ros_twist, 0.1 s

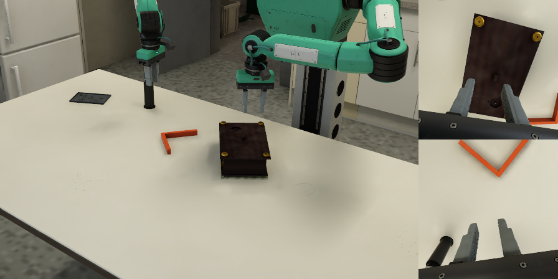R 498 -356 196, 0 0 -100, 99 17 0, 30. L 489 60 197, 1 -1 -100, 64 -77 1, 41. Base. Camera 1791 862 860, -71 -53 -45, -60 80 1

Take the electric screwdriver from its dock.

right_twist: {linear: {x: 0.001, y: -0.004, z: -0.002}, angular: {x: 0.00, y: 0.00, z: 0.00}}
right_gripper: {position: 0.030}
left_twist: {linear: {x: -0.097, y: -0.166, z: 0.108}, angular: {x: -0.01, y: -0.02, z: -0.85}}
left_gripper: {position: 0.045}
cmd_vel: {linear: {x: 0.000, y: 0.000}, angular: {z: 0.00}}
